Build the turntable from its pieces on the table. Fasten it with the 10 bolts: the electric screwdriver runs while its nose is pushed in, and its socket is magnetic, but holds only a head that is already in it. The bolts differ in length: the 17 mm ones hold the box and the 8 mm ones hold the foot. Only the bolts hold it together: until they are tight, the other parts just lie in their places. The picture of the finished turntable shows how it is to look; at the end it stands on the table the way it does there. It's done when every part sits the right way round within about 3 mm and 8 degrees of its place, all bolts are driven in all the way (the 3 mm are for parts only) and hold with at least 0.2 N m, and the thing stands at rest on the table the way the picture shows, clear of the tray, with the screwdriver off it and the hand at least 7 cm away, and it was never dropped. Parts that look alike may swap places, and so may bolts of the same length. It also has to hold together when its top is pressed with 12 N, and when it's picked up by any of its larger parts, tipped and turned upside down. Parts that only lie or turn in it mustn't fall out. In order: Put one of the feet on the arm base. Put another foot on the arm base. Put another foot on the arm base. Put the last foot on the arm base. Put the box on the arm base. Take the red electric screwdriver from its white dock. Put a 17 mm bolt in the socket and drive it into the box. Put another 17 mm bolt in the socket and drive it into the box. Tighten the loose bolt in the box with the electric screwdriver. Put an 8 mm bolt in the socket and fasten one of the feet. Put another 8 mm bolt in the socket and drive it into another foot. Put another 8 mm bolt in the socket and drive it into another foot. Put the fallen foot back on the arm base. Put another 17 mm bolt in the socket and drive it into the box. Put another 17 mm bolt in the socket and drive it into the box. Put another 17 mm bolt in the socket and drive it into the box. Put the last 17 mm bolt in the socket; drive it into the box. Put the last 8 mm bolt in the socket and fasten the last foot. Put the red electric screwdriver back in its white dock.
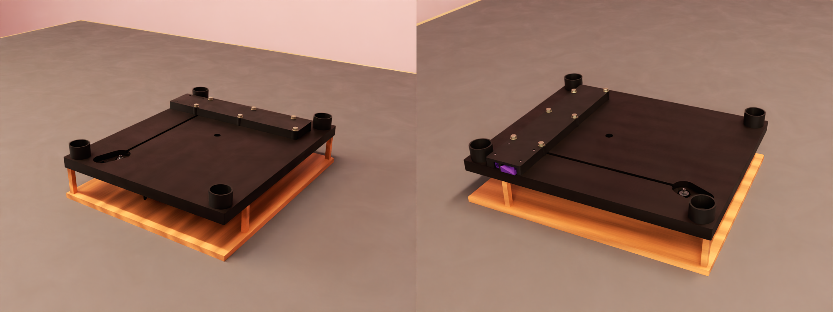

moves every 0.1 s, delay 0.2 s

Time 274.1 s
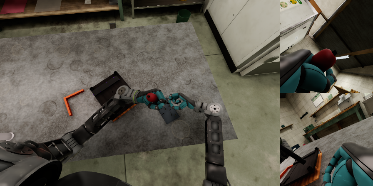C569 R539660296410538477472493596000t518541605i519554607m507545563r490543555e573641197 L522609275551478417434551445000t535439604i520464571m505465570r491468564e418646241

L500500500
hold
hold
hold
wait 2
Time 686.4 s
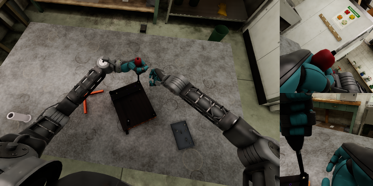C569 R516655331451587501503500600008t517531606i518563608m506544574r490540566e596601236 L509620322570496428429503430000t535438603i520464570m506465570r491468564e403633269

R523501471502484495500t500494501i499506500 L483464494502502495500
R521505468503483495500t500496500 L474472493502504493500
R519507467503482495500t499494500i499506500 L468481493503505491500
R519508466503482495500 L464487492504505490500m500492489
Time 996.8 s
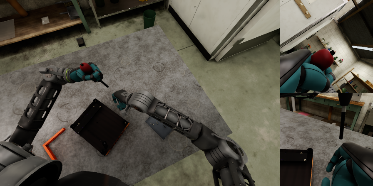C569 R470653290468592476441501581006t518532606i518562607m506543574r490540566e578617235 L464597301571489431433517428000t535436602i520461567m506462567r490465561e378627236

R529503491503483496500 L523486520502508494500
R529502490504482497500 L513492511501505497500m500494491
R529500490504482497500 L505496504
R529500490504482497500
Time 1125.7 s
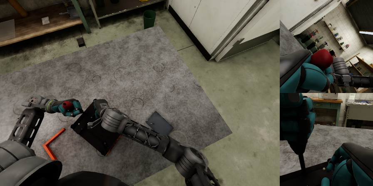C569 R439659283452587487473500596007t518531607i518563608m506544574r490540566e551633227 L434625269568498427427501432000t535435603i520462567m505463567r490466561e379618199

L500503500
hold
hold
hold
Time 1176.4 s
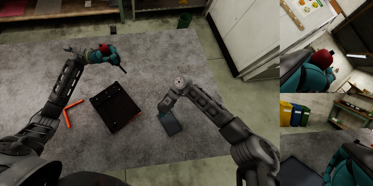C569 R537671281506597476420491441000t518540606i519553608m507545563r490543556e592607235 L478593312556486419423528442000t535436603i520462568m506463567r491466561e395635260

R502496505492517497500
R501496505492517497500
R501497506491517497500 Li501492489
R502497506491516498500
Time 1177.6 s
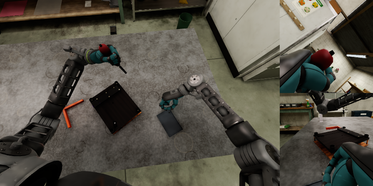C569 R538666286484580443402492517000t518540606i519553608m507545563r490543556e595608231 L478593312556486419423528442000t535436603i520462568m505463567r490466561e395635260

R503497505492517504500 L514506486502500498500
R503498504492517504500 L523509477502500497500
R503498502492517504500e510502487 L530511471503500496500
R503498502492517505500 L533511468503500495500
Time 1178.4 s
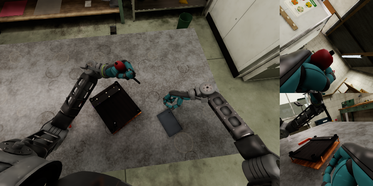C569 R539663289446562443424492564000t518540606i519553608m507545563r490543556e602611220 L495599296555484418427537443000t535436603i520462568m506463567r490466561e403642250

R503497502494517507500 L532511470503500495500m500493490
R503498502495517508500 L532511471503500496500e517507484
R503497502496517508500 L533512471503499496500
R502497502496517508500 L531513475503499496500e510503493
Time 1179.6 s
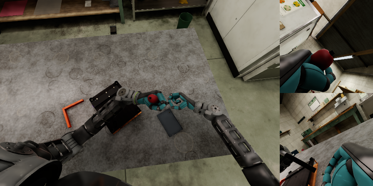C569 R540658293408534480476493597000t518541606i519553608m507545563r490543556e607617197 L525613271553481417433551445000t535436603i520462568m505463567r491466561e418648239

hold
L500499501
hold
R500500500
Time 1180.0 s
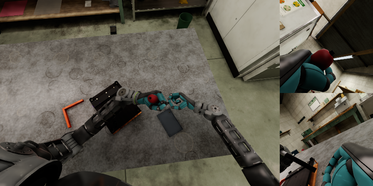C569 R540658293408534480476493597000t518541606i519553608m507545563r490543556e607618197 L524613271553481417433551446000t535436603i520462568m505463567r491466561e418648239

Lm501493491
Lr499492494
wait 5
Lm500493491
Lr499492493
hold
hold
Li500492489
hold
Lm499493491
Rt501507495 Li501492489
hold
hold
hold
Lm500493491
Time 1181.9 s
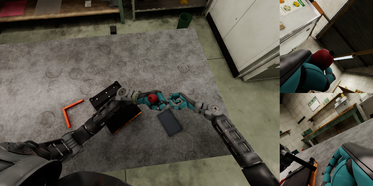C569 R540658293408534480476493597000t518541606i519553608m507545563r490543556e607618197 L524613271553481417433551446000t535436603i520462568m505463567r491466561e418648239

Lr500492494
hold
Li502492489m501493491
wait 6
Li501492489
R500500500499499500500
R500500500497496499500
R499500501495492499500e501492516
R499499502493489498500 Lm500493490
R499498502492487497500
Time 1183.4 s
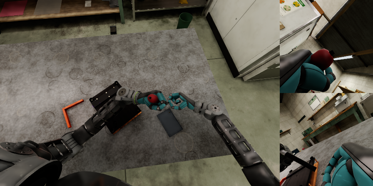C569 R539659293409534477473495596000t518541606i519553608m507545563r490543556e607617198 L524613271553481417433551446000t535436603i520462568m506463567r491466561e418648239

R499498501492486497500
R499499501492485497500
R499499501492485497500
R499499501491486497500 Lm499493491
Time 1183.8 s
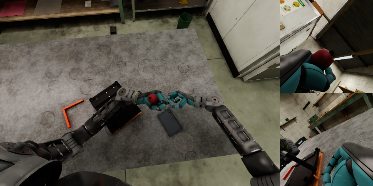C569 R539658292416533457456506590000t518541606i519553608m507545563r490543556e606614208 L524613271553481417433551446000t535436603i520462568m506463567r491466561e418648239

R499500501491486497500
R498499501492485497500
R498499501492485497500
R498499501492487497500
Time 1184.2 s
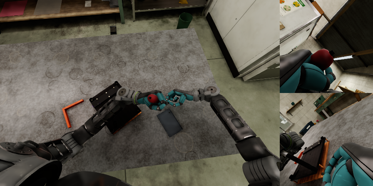C569 R540658292429529436439519577000t518541606i519553608m507545563r490543556e601611221 L524613271553481417433551446000t535436603i520462568m505463567r491466561e418648239

R499500501494489497500
R499499501496492498500 Lm500493491
Lr499492493
hold
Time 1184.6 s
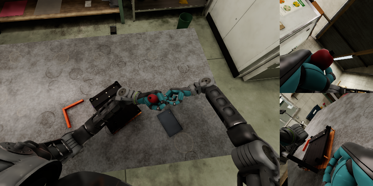C569 R540657292444524421427530561000t518541606i519553608m507545563r490543556e593609232 L524613271553481417433551446000t535436603i520462568m505463567r491466561e419648239

R501500500500500500500
hold
Li500492489m501493491
hold
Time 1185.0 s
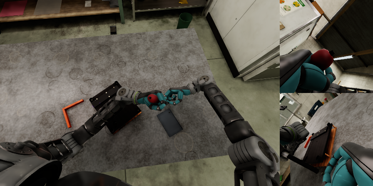C569 R540657291447523419425531558000t518541606i519553608m507545563r490543556e592609234 L524613271553481417433551446000t535436603i520462568m505463567r490466561e418648239

hold
hold
R500500500 Li501492489
hold
hold
hold
hold
Lm500493491
Li502492489
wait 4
Lr500492494
hold
Ri500496499
Li501492489
Lm499493491
hold
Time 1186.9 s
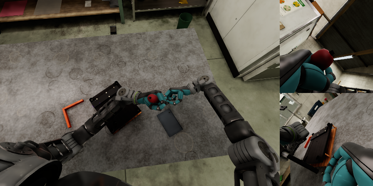C569 R540657292447523419425531558000t518541606i519553608m507545563r490543556e592609234 L524613271553481417433551446000t535436603i520462568m506463567r491466561e418648239

hold
R500499500
R500496501500500499500
R501495501 Lr499492494
R500495500 Lm500493491
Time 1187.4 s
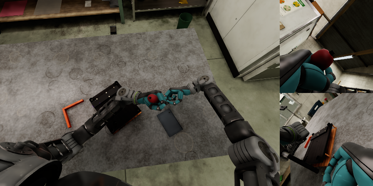C569 R540657291447523419425531558000t518541606i519553608m507545563r490543556e592609234 L524613271553481417433551446000t535436603i520462568m505463567r491466561e418648239

R499497499
hold
R499499500
hold
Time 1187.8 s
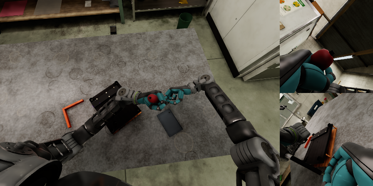C569 R539655291447523419425532558000t518541606i519553608m507545563r490543556e593608233 L524613271553481417433551446000t535436603i520462568m505463567r490466561e418648239

R499499500 Lm501493491
R499499500
hold
R500499500
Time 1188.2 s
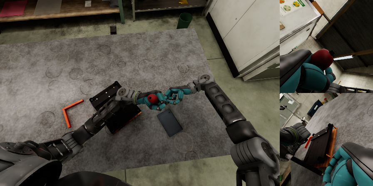C569 R539655291447523419425532558000t518541606i519553608m507545563r490543556e593608233 L524613271553481417433551446000t535436603i520462568m506463567r490466561e418648239

hold
R499499500
Li500492489
hold
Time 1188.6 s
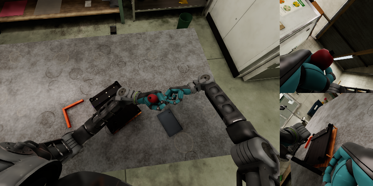C569 R539654291447523419425532558000t518541606i519553608m507545563r490543556e593608233 L524613271553481417433551446000t535436603i520462568m506463567r490466561e418648239

R500499500 Lm500493490
R502499499e503496500
hold
R499501501 Li501492489
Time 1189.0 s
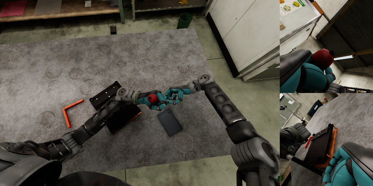C569 R539654291447523419425532558000t518541606i519553608m507545563r490543556e593608233 L524613271553481417433551446000t535436603i520462568m506463567r490466561e418648239

R498501502
R500500500
R501499499 Lm499493491
R499500500
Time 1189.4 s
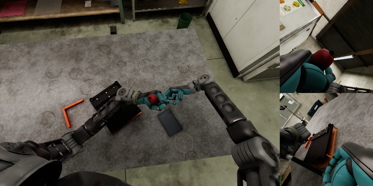C569 R539654292447523419425532558000t518541606i519553608m507545563r490543556e593607234 L524613271553481417433551446000t535436603i520462568m506463567r490466561e418648239

R498500500
R500499499 Li502492489
R501499498 Lr500492493
R499500499
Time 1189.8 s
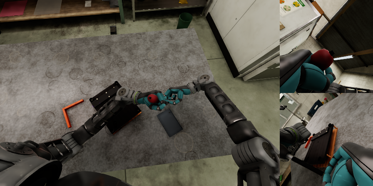C569 R539654291447523419425532558000t518541606i519553608m507545563r490543556e593607233 L524613271553481417433551446000t535436603i520462568m505463567r490466561e418648239

Lm500493490
R499500499 Lr499492493
hold
R499501500 Lm501493491
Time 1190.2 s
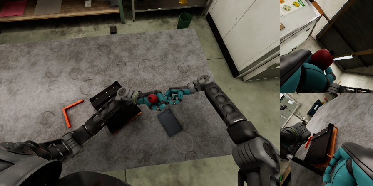C569 R538654291447523419425532558000t518541606i519553608m507545563r490543556e594607233 L524613271553481417433551446000t535436603i520462568m505463567r491466561e418648239

R498501501
R499500501
R501499500
Li501492489
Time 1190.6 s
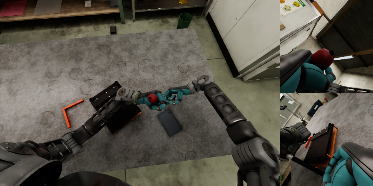C569 R538655291447523419425532558000t518541606i519553608m507545563r490543556e594608233 L524613271553481417433551445000t535436603i520462568m506463567r491466561e418648239

Lm500493491
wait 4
Lm499493491
R500500500501503501500 Lr499491494
R500500500505509502500
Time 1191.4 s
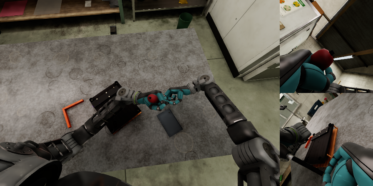C569 R538654291447523419425532558000t518541606i519553608m507545563r490543556e594608233 L524613271553481417433551445000t535436603i520462568m506463567r491466561e418648239

R501500499508513502500
R502500498510515503500 Li500492489
R501500498510516503500 Lm500493491
R501499499509516503500
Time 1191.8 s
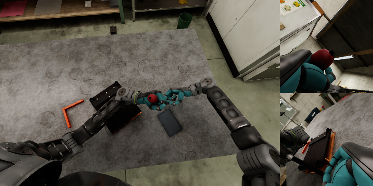C569 R538655291438527427431526568000t518541606i519553608m507545563r490543556e599609227 L524613271553481417433551445000t535436603i520462568m505463567r490466561e418648239

R501499499509516503500e516504468
R501500499510516504500
R501499499510516504500i501496498 Li501492489
R500499499509516503500 Lm501493491r500492493
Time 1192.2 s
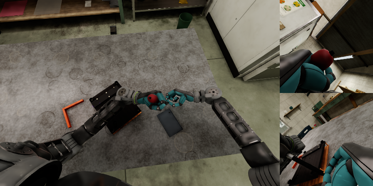C569 R538655291422533447448513585000t518541606i519553608m507545563r490543556e606611213 L524613271553481417433551445000t535436603i520462568m505463567r490466561e418648239

R499499499509516503500
R500500498510516503500 Li502492489
R500500498510516504500
R499500498509516504500
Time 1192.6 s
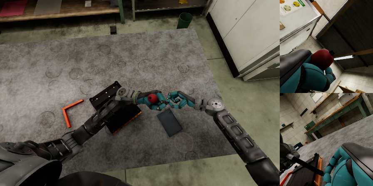C569 R538654292411535472470498595000t518541605i519554608m507545563r490543556e609614199 L524613271553481417433551446000t535436603i520462568m506463567r491466561e418648239

R499501499509516503500e488519469
R500502499510516503500t500503499i501494496
R500502498510516504500e475527467 Lm500493491
R500499501498497499500e503496505
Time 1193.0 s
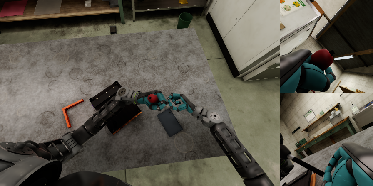C569 R537654293406533499493483598000t518543604i519553608m507545563r490543556e607620186 L524613271553481417433551445000t535436603i520462568m506463567r491466561e418648239

Ri501495497
Li501492489
R500502499
Lm499493491
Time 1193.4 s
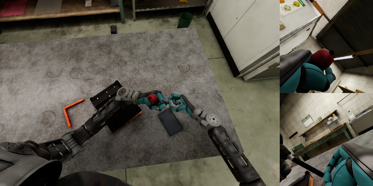C568 R536651296406533502495480598000t518542605i519552607m507545563r490543556e606619189 L523611274555481419435551444000t535436603i520462568m506463567r491466561e418645239

hold
Rt501504498
Lr499492494
hold
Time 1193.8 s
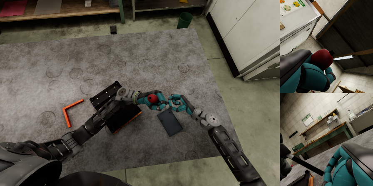C569 R537655293406533503497481598000t518542605i520552607m507545563r490543556e606622184 L524613271553481417433551446000t535436603i520462568m505463567r491466561e419648239

hold
Lm500493491
hold
hold
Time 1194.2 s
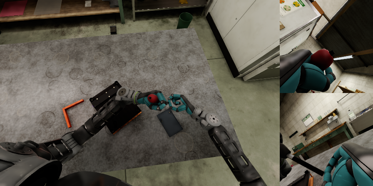C569 R537655293406533503497481598000t518542605i520552607m507545563r490543556e606622184 L524613271553481417433551446000t535436603i520462568m505463567r490466561e419648239

hold
hold
Lm501493491
hold
hold
hold
hold
Li500492489
hold
hold
Lm500493491
Li501492489
hold
hold
hold
hold
hold
hold
Li502492489m499493490
hold
hold
hold
Lm500493491
hold
hold
hold
Li501492489
hold
hold
Lm501493491
hold
hold
hold
hold
hold
Lm500493491
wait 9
Lm499493491
hold
hold
hold
Lm500493491
hold
hold
Lr500492494
hold
hold
Lm501493491
hold
hold
hold
hold
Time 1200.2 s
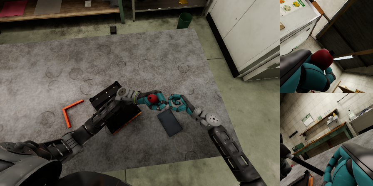C569 R537654293406533503496481598000t518542605i520552607m507545563r490543556e605622184 L524613271553481417433551446000t535436603i520462568m506463567r491466561e418648239

Li500492489m500493491
hold
hold
Li501492489r499492493
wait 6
Lm499493491
hold
hold
Li502492489
Lm500493491
hold
hold
hold
hold
Li501492489m501493491
hold
hold
Lr500491494
hold
hold
hold
hold
Lm500493491
Lr499492494
hold
hold
Lr499492493
Lm499493490
hold
hold
hold
hold
Lm500493491
hold
hold
hold
hold
Lm501493491
hold
hold
hold
hold
Lm500493491
hold
hold
hold
hold
Lr500491494
hold
hold
Li500492489
hold
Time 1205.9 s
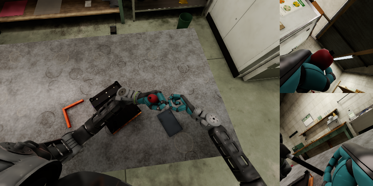C569 R537654293406533503496481598000t518542605i520552607m507545563r490543556e605622184 L524613271553481417433551446000t535436603i520462568m506463567r491466562e418648239

Lr499492494
Li501492489
Lm499493491
hold
hold
Lr499492493
Lm500493491
hold
hold
Li502492489
Lm501493491
hold
hold
hold
hold
Li501492489
hold
hold
hold
Lr500492494
hold
Lm500493490
hold
hold
hold
hold
hold
Lm499493491
hold
hold
hold
hold
hold
Lm500493491
hold
hold
hold
Lm501493491
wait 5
Lr499492493
Lm500493491
Li500492489
hold
hold
Li501492489
Lm500493491
hold
Lr499492494
hold
hold
hold
hold
Li502492489
hold
hold
hold
hold
Li501492489
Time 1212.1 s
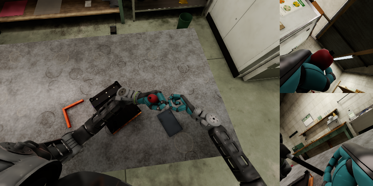C569 R537654293406533503496481598000t518542605i520552607m507545563r490543556e605622184 L524613271553481417433551446000t535436603i520462568m506463567r491466561e418648239

hold
Lr500491494
hold
Lm499493491
hold
hold
hold
Lr499492493
Lm500493490
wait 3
Lm501493491
hold
hold
R503499500t500503499i500496498m500499501 L498496500
R509497500t500499500i500500499m500499505r500498504 L494490499
R513495500t500492502i499508500m500499506r500497507 L490484498
R514494499t500490502i499510501m500499506r500499506 L489481498
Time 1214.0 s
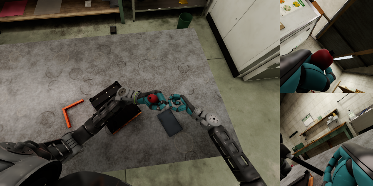C569 R538654293406533503496481598000t518542605i519552607m507545563r490543556e606622184 L524613271553481417433551446000t535436603i520462568m506463567r490466561e418648239

R511495499i499508501m500500503r500500506 L492485498
Rm500500505r500500504 L496493499m500493491
Rt500499500
hold
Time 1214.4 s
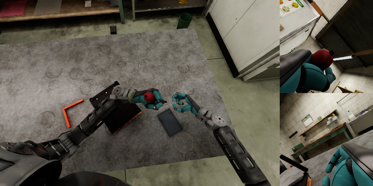C569 R543652292406533503496481598004t517533607i518561608m507544570r490541563e607620183 L520606271553481417433551446000t535436603i520462568m506463567r490466561e415647239

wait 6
Lm499493491
hold
hold
Lm500493491
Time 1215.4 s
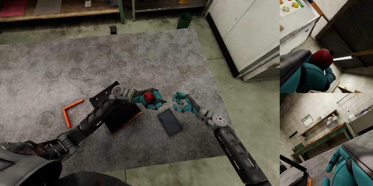C569 R543652292406533503496481598006t517532607i518562608m507544574r490540566e607620183 L520606270553481417433551446000t535436603i520462568m505463567r491466561e414647239

Li501492489
hold
hold
Lr500491494
hold
hold
hold
Lm501493491
hold
hold
Lr499492493
hold
hold
hold
Lm500493491
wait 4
Rt500498500i499502500 L498498502
R499502499501498496500 L492496509500500502500m499493491
R497504498501496492500t500494500i499505500 L484493517499500503500
R496506497501495488500 L476491524499500504500
